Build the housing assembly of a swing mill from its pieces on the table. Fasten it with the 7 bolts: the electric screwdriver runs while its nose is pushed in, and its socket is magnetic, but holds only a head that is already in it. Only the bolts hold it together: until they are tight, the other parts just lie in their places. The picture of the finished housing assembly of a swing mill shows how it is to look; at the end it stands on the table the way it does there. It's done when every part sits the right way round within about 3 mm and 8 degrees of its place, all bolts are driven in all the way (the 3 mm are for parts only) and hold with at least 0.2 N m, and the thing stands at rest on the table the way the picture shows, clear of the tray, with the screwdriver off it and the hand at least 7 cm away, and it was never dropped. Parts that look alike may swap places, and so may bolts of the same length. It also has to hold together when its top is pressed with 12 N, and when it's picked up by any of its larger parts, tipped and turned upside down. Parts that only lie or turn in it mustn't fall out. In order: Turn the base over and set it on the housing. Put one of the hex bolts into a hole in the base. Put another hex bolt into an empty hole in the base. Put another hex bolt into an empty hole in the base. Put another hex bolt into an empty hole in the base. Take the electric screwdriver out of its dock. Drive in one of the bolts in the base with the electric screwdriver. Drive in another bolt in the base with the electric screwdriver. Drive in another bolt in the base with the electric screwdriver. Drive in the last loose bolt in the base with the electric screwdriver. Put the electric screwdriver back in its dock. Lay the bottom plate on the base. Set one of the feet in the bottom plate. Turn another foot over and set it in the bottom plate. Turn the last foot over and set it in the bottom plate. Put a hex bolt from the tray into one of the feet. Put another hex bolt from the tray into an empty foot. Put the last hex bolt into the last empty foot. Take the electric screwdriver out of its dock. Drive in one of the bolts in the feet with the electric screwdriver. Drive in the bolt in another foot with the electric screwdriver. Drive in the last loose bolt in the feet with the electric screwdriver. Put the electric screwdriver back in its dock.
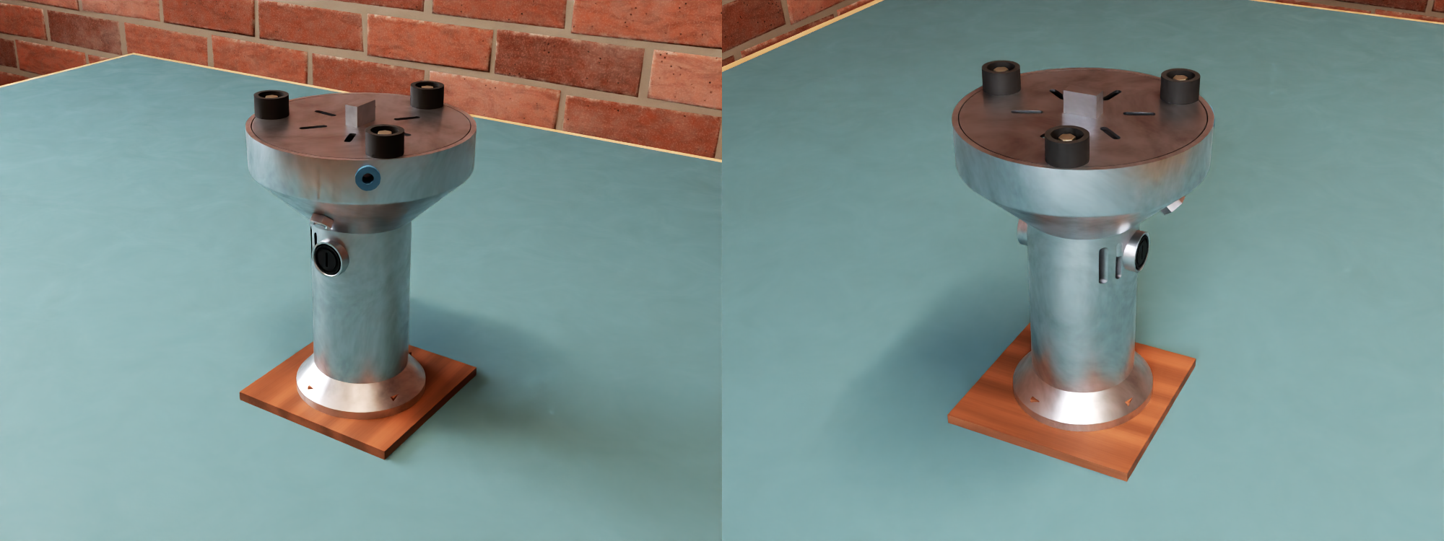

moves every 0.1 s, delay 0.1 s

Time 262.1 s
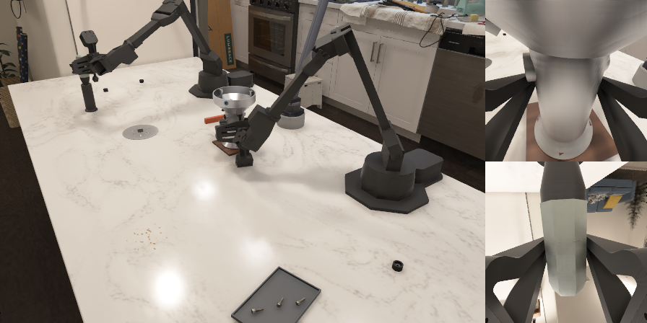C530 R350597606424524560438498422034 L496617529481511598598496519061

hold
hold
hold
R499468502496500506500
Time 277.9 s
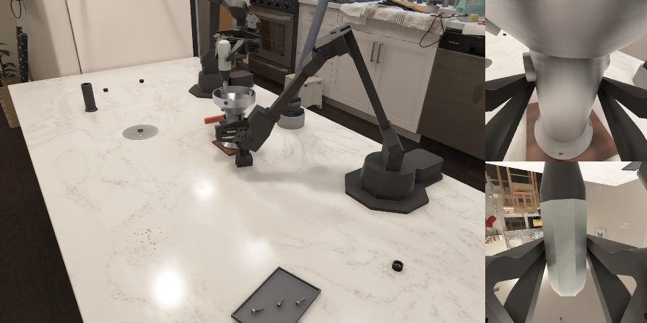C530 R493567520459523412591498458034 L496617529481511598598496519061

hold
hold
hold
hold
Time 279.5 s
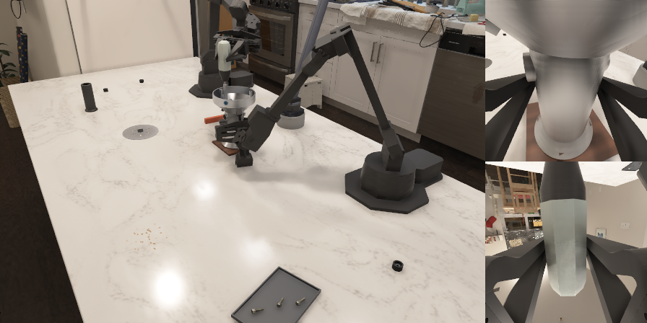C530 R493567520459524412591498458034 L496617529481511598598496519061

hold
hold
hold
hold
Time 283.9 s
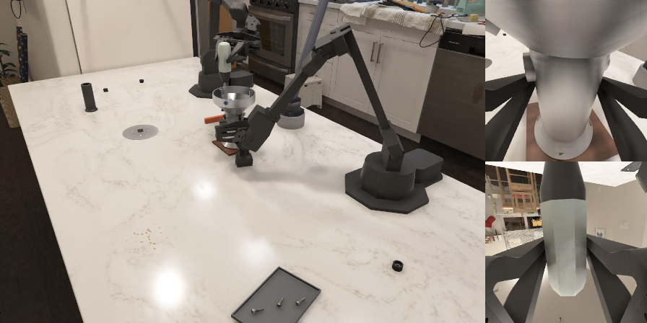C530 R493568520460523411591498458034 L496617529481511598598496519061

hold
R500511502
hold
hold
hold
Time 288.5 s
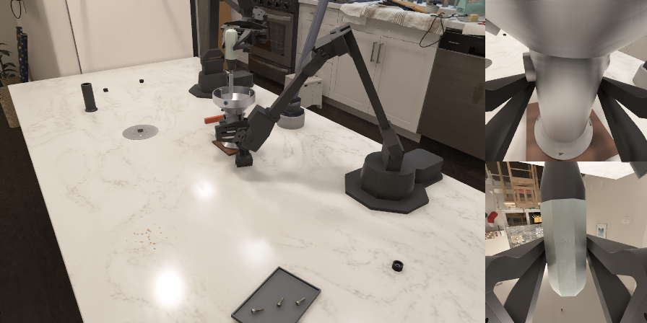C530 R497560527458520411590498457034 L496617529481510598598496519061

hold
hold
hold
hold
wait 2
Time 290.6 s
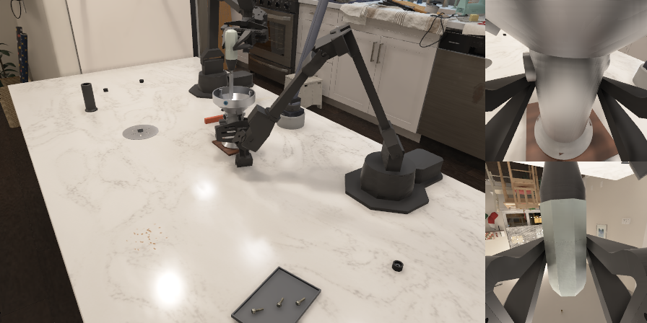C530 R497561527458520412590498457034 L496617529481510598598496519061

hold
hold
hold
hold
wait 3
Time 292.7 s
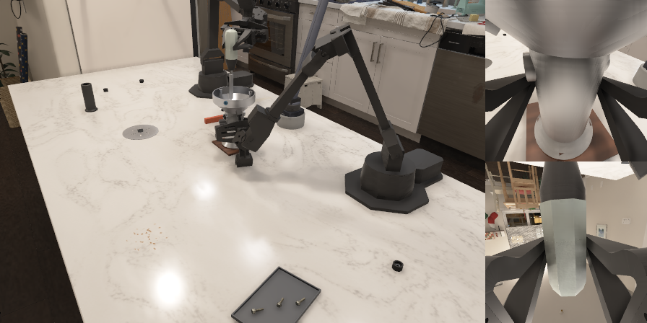C530 R497560527458520412590498457034 L496617529481510598598496519061

hold
hold
hold
hold
hold
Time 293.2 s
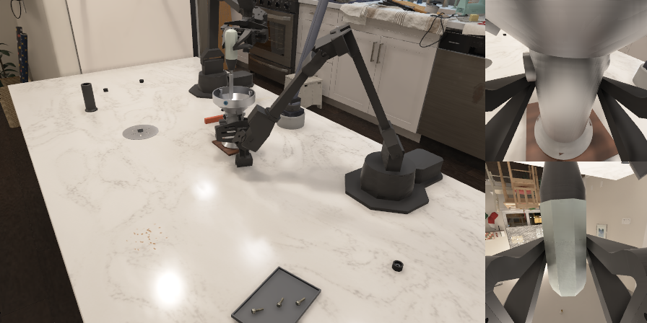C530 R497560527458520412590498457034 L496617529481510598598496519061

hold
hold
hold
hold
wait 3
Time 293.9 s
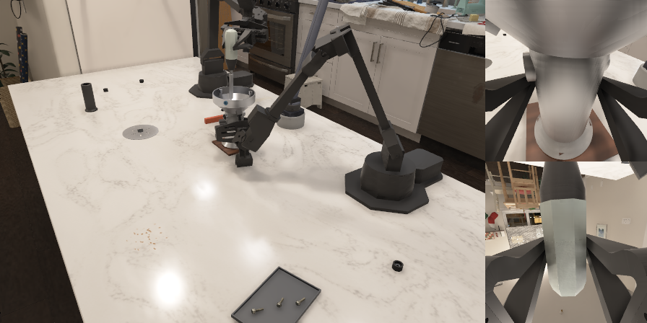C530 R497560527458520412590498457034 L496617529481510598598496519061

hold
R497478507495500498500
R498486506497500498500
R498492506499500497500
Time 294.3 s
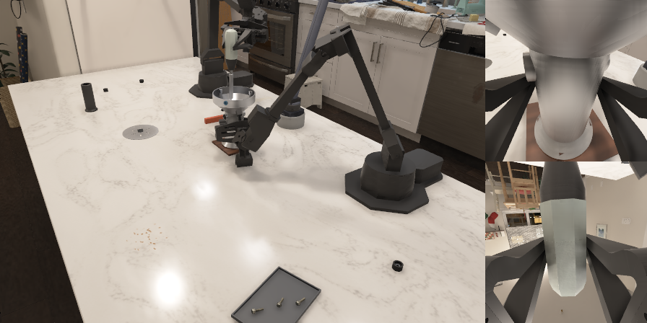C530 R497560527458520412590498457034 L496617529481510598598496519061

R499494506
R499493505499499498500
R499491505
R499490504
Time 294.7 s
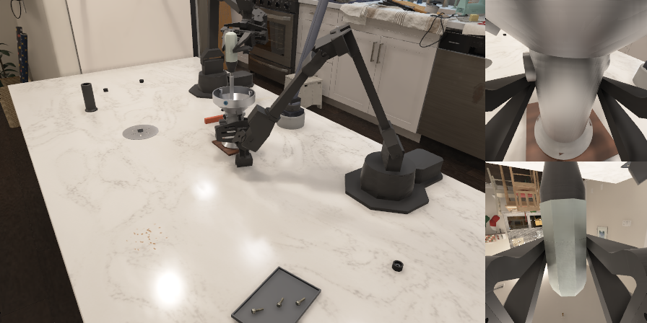C530 R497563528458523412590497456034 L496617529481510598598496519061

R499489504
R499489504496499499500
R499489503496499500500
R498489504
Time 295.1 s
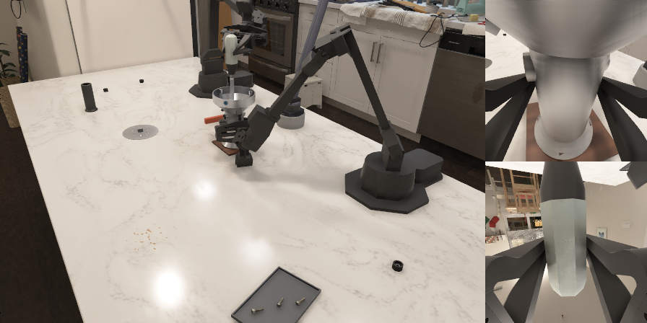C530 R497564528458523412590497456034 L496617529481510598598496519061

R497488504497500500500
R497487504
R496487504
R496488504
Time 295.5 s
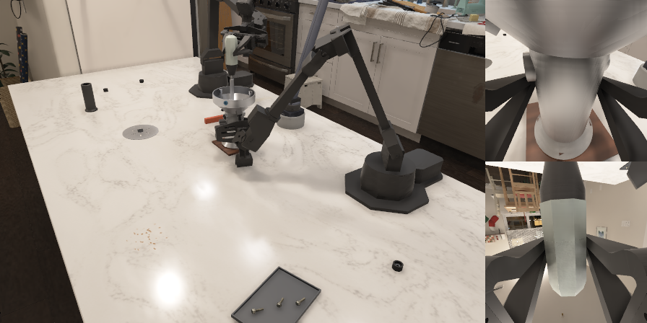C530 R497565528458523412590497457034 L496617529481510598598496519061

R497489504
R499487503498499500500
R500485502497499499500
R501485501
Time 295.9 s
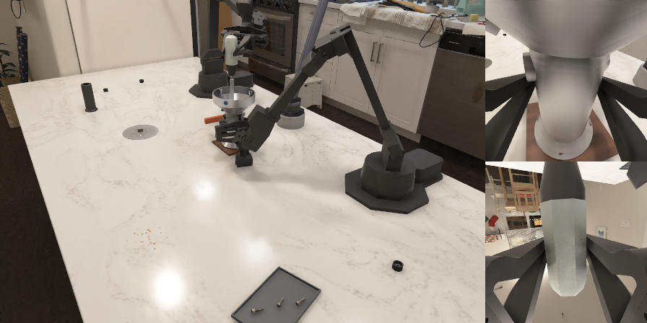C530 R497565528458522412590497457034 L496617529481510598598496519061

R501487501498499499500
R501491500499499499500
R500498501500498500500
R500503501501499500500
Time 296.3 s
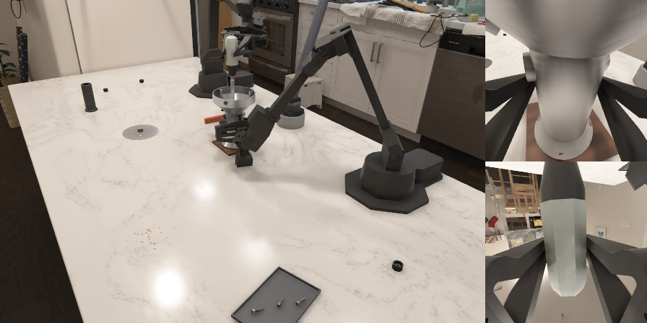C530 R498565528459523412590497457034 L496617529481510598598496519061

R500507501501499500500
R499508501
R499510501502499500500
R499510501
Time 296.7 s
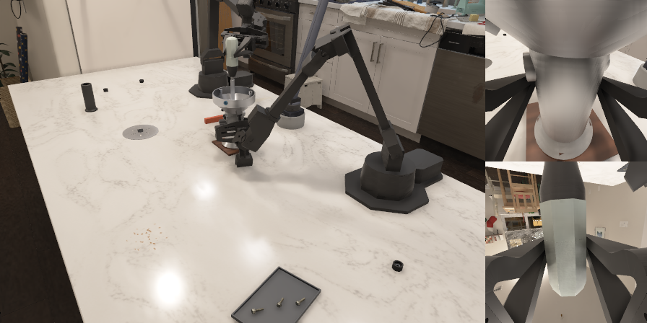C530 R498566528460523411591497458034 L496617529481510598598496519061

hold
R498510502
hold
R498509501
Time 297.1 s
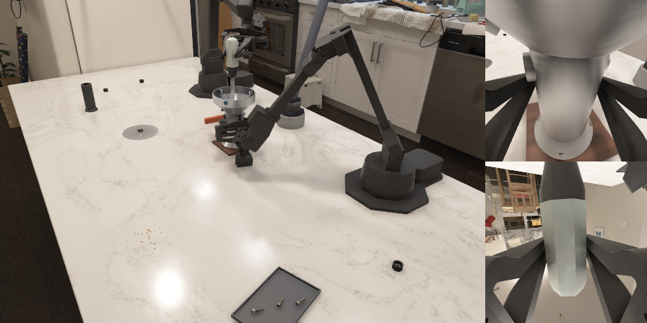C530 R498567528460523411591497459034 L496617529481510598598496519061

hold
hold
hold
hold
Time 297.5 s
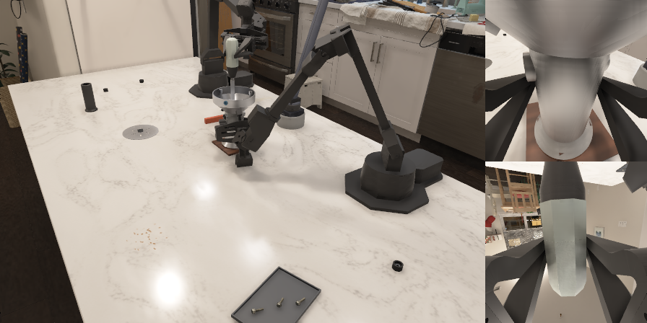C530 R498567528461523411591497459034 L496617529481510598598496519061

hold
hold
hold
hold
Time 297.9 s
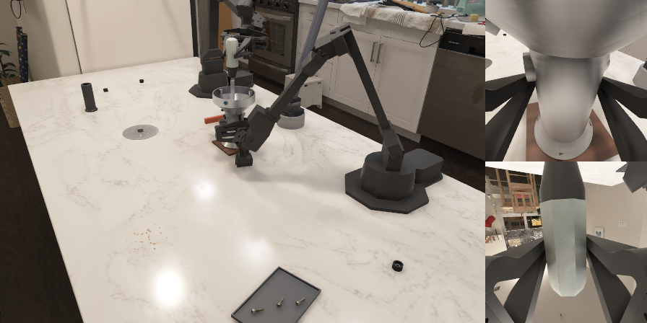C530 R498567528461523411591497459034 L496617529481510598598496519061

hold
hold
hold
R499508501
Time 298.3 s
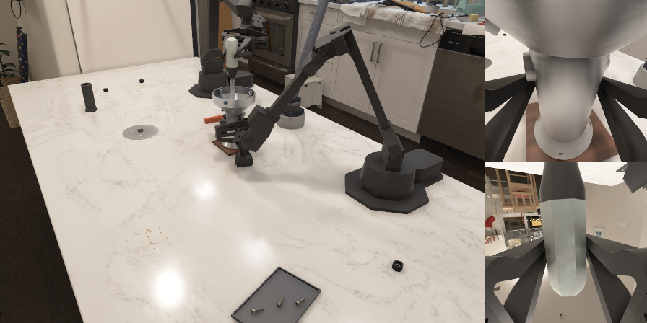C530 R498567528461523411591497459034 L496617529481510598598496519061

hold
hold
hold
hold
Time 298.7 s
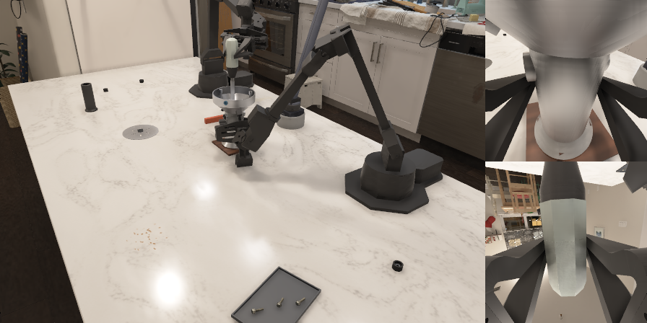C530 R498567528461523411591497459034 L496617529481510598598496519061

hold
hold
hold
hold
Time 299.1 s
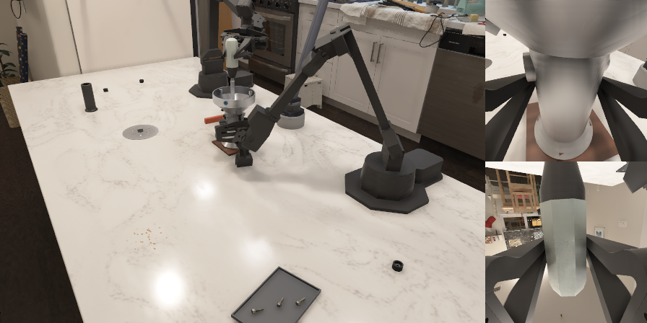C530 R498567528460523411591497459034 L496617529481510598598496519061

hold
hold
hold
hold
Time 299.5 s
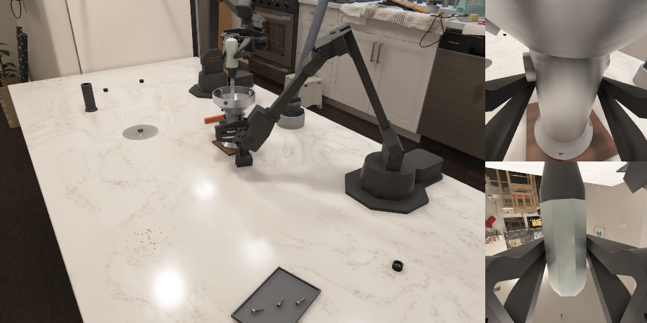C530 R498567528460523411591497459034 L496617529481510598598496519061

hold
hold
hold
hold
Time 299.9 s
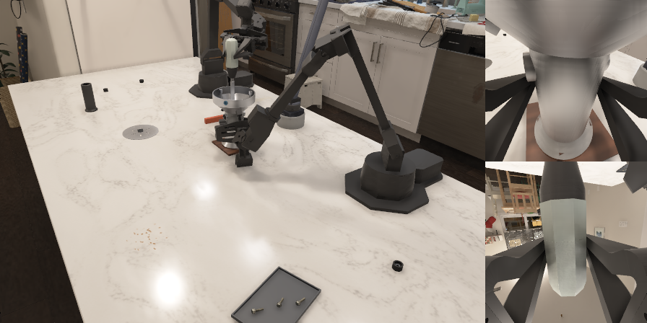C530 R498567528460523411591496459034 L496617529481510598598496519061

hold
hold
R500508501
R500509501
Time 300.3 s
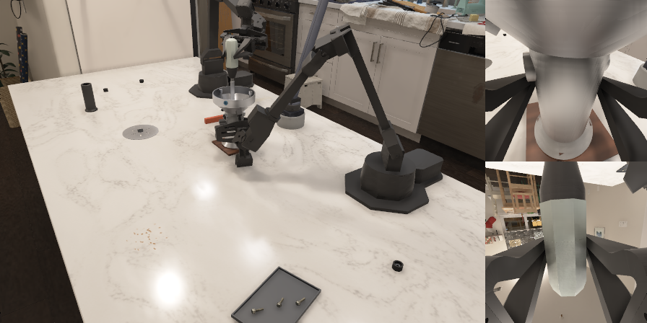C530 R498567528460523411591496459034 L496617529481510598598496519061

R500510502
R500509501503499501500
R500509501
hold
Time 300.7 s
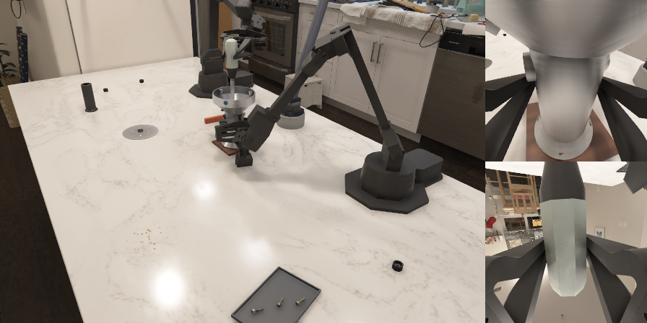C530 R498568528461523411591496459034 L496617529481510598598496519061

R500508501503499501500
hold
R500508502
R500508502
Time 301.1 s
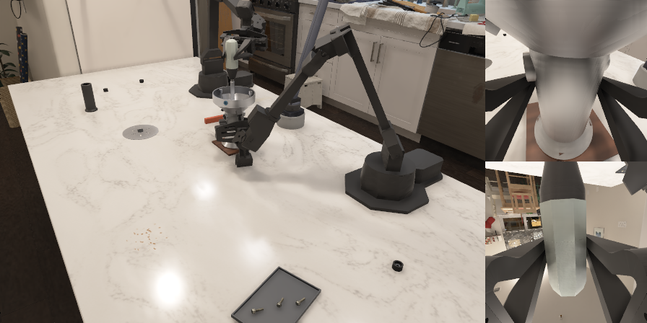C530 R498568528461523411591497459034 L496617529481510598598496519061

hold
hold
hold
R500508502
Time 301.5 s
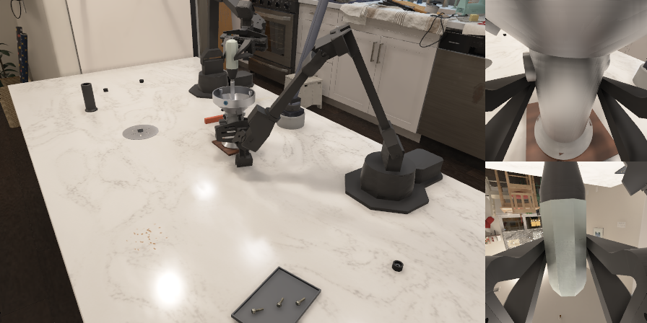C530 R498568528461523411591497460034 L496617529481510598598496519061

hold
hold
R500509502
hold
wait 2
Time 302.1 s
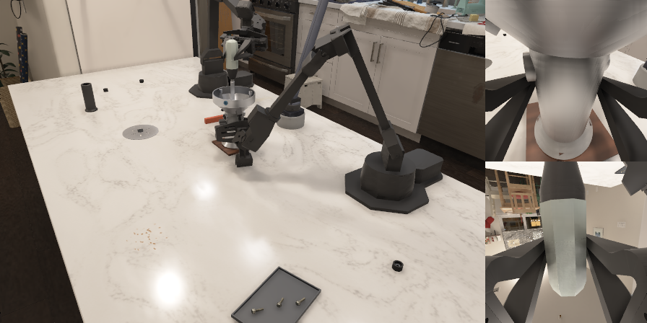C530 R498568528461523411591497460034 L496617529481510598598496519061

hold
hold
hold
R500510503
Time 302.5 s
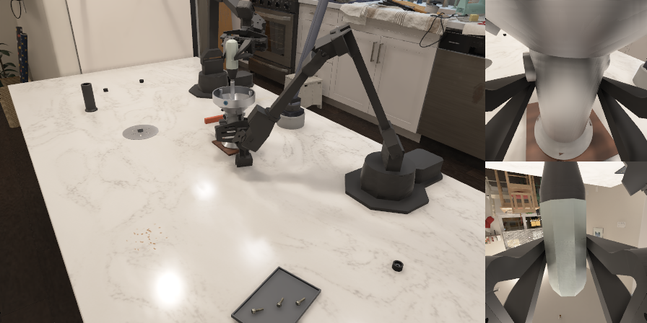C530 R498568528461523411591497460034 L496617529481510598598496519061

hold
hold
R499510502
hold
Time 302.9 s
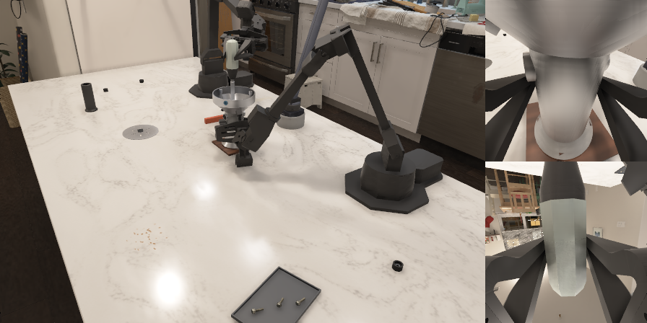C530 R498568528462523411592497460034 L496617529481510598598496519061

hold
hold
hold
R499511502
hold
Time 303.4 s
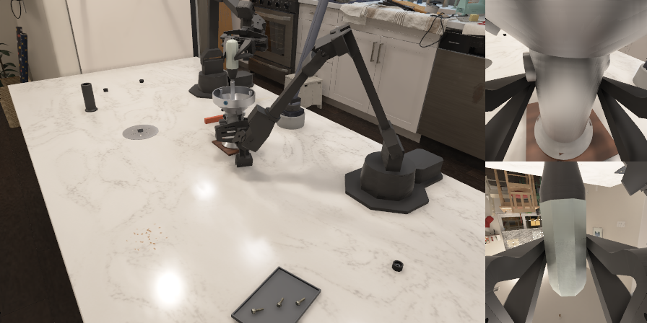C530 R498568528462523411592497460034 L496617529481510598598496519061

hold
hold
hold
hold
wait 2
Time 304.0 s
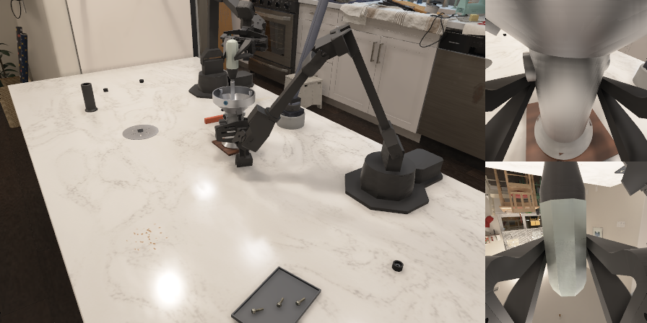C530 R498568528462523411592497460034 L496617529481510598598496519061

hold
hold
hold
hold
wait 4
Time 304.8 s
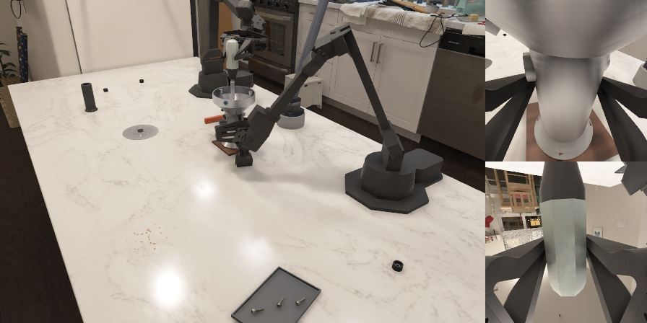C530 R498568528462523411592497460034 L496617529481510598598496519061

hold
hold
hold
R499511502503500500500
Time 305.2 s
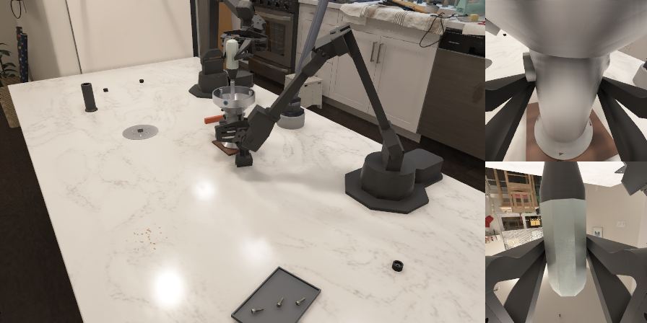C530 R498568528462523411592497460034 L496617529481510598598496519061

hold
hold
hold
hold
R498496502500500499500
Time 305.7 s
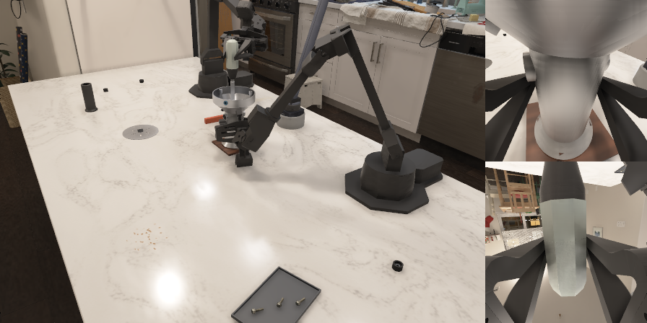C530 R498568528462523410592497460034 L496617529481510598598496519061

R496474503496500498500
R496463504494500497500
R496461504
R496462504494500498500
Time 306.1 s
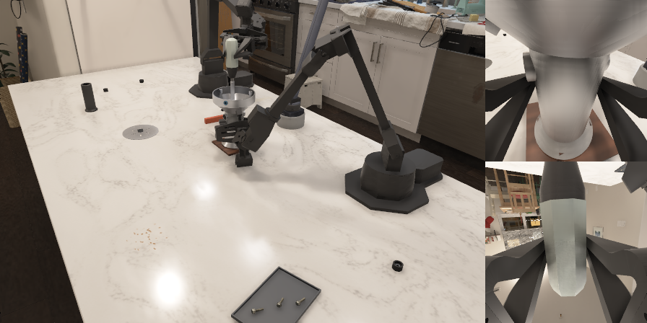C530 R498567529461523411591496460034 L496617529481510598598496519061

R498460505
R497461506
hold
R497461506
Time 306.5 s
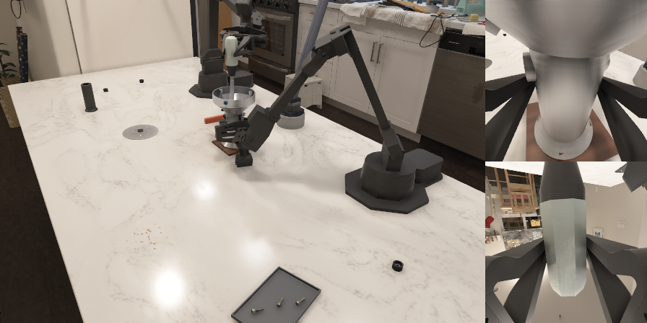C530 R498565528461523411592497460034 L496617529481510598598496519061

R497457506
R502457502494501498500
R508461495495501499500
R515468489495502500500
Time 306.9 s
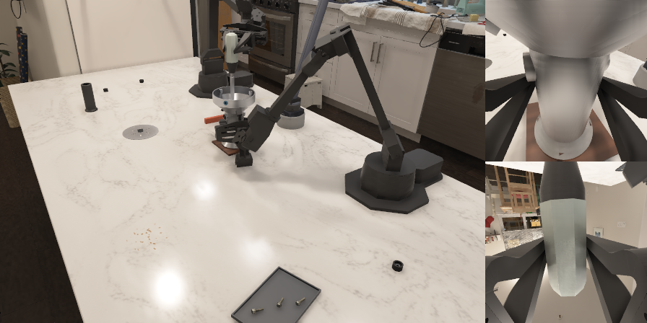C530 R498560528461522411591497459034 L496617529481510598598496519061

R521481483496502501500
R520490484496502501500
R515491489496502500500
R508489495
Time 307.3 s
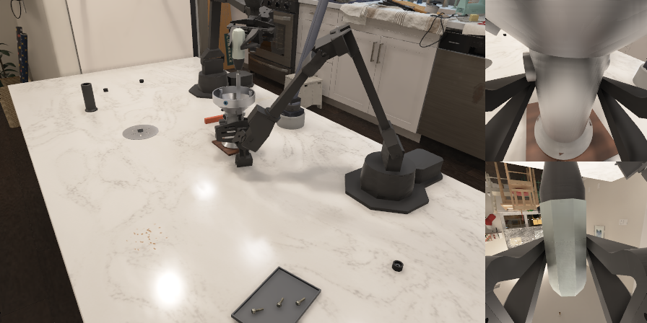C530 R503560523459521411591498458034 L496617529481510598598496519061

hold
hold
hold
hold
hold
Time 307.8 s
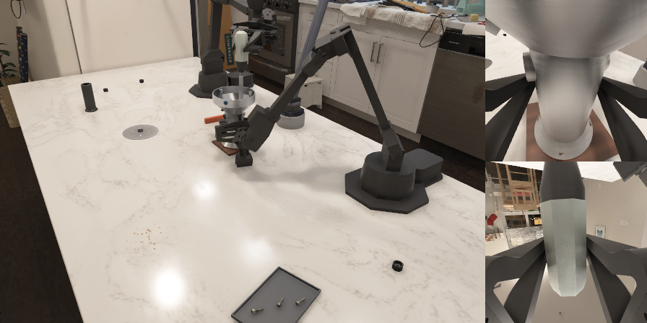C530 R505561522458521412590498457034 L496617529481510598598496519061

hold
hold
hold
hold
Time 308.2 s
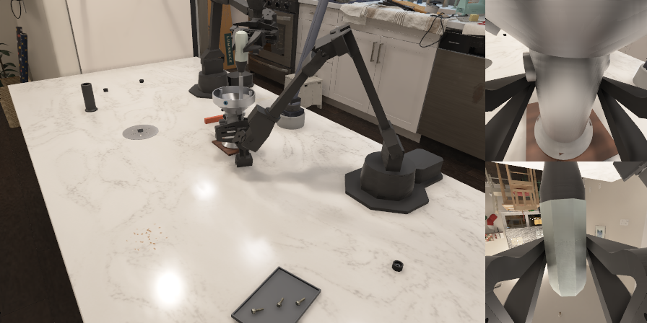C530 R505561522458521412590498457034 L496617529481510598598496519061

hold
hold
hold
hold
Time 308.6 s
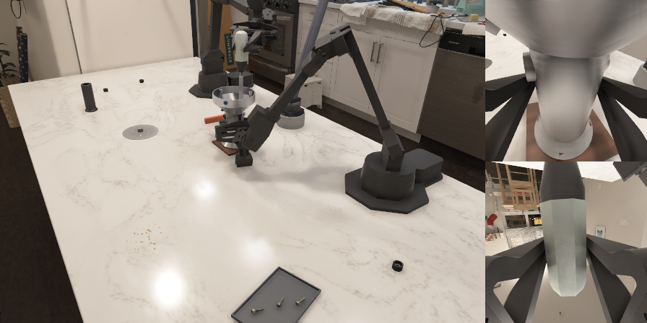C530 R505560522458521412590498457034 L496617529481510598598496519061

hold
hold
hold
hold
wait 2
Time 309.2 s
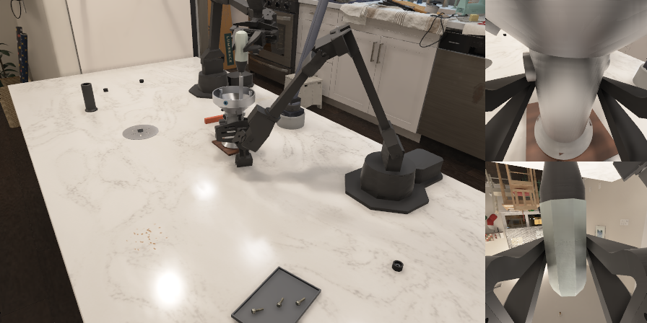C530 R505560522458521412590498457034 L496617529481510598598496519061

hold
hold
hold
hold
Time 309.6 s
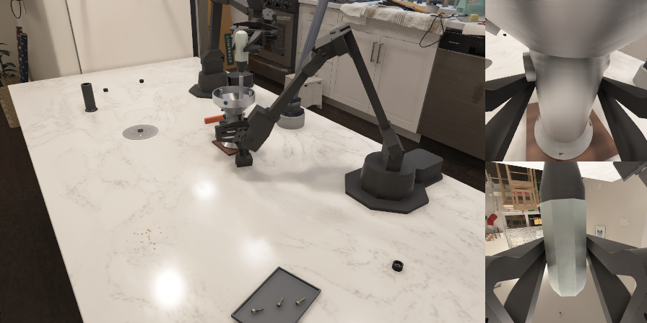C530 R505560522458521412590498457034 L496617529481510598598496519061

hold
hold
hold
hold
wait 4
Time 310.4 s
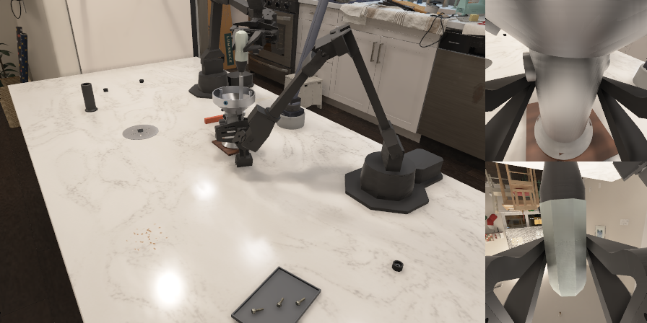C530 R505560522458521412590497457034 L496617529481510598598496519061

hold
hold
hold
hold
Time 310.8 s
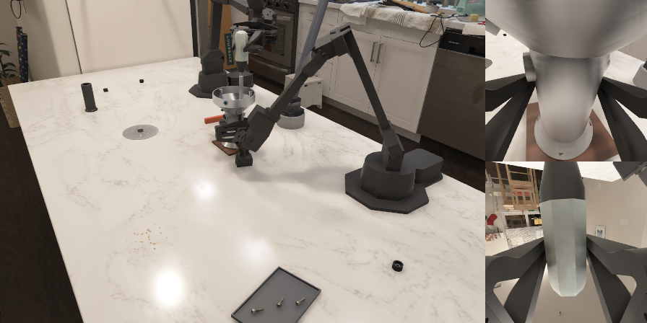C530 R505560522458521412590497457034 L496617529481510598598496519061

hold
hold
hold
hold
